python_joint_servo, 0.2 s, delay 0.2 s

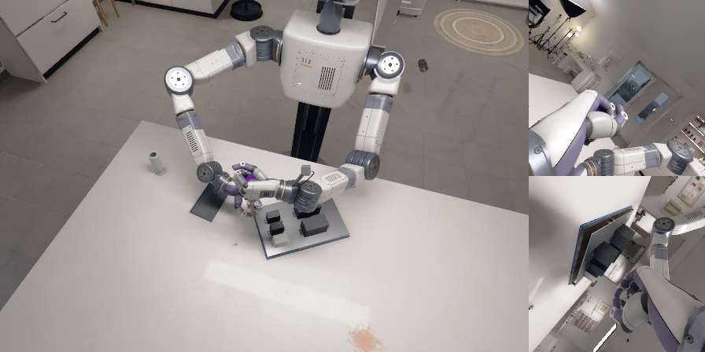R joints 83 42 -120 85 -144 -35 131, 625 -74 877, 81 57 -14, -58 81 -9, 0, tips 18 40 106, 19 54 108, 7 45 62, -10 43 56, -22 41 51. L joints 49 4 -33 73 109 -49 16, 589 -138 1094, -49 -87 2, -86 47 -19, 0, tips 36 -65 102, 20 -36 71, 5 -34 71, -9 -29 69, -21 -28 68. Torso joints 650. Base. Camera 1045 81 1784, -54 -16 -83, -30 95 2
right.servo_j([1.450, 0.738, -2.087, 1.492, -2.518, -0.615, 2.289])
right.gripper.move(0.000)
right.move_thumb(0.018, 0.040, 0.106)
right.move_index(0.019, 0.054, 0.108)
right.move_middle(0.007, 0.045, 0.062)
right.move_ring(-0.010, 0.043, 0.056)
right.move_little(-0.022, 0.041, 0.051)
left.servo_j([0.863, 0.067, -0.578, 1.283, 1.907, -0.863, 0.286])
left.gripper.move(0.000)
left.move_thumb(0.036, -0.065, 0.102)
left.move_index(0.020, -0.036, 0.071)
left.move_middle(0.005, -0.034, 0.071)
left.move_ring(-0.009, -0.029, 0.069)
left.move_little(-0.021, -0.028, 0.068)
torso.move(0.650)
base.move(0.000, 0.000, 0.000)

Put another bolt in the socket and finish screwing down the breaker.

right.servo_j([1.450, 0.738, -2.087, 1.493, -2.518, -0.614, 2.288])
right.gripper.move(0.005)
right.move_thumb(0.018, 0.033, 0.107)
right.move_index(0.018, 0.061, 0.108)
right.move_middle(0.007, 0.043, 0.070)
right.move_ring(-0.010, 0.042, 0.059)
right.move_little(-0.021, 0.040, 0.056)
left.servo_j([0.867, 0.071, -0.582, 1.286, 1.902, -0.862, 0.292])
left.move_thumb(0.034, -0.070, 0.100)
left.move_index(0.022, -0.043, 0.055)
left.move_middle(0.005, -0.042, 0.055)
left.move_ring(-0.011, -0.042, 0.049)
left.move_little(-0.022, -0.040, 0.047)
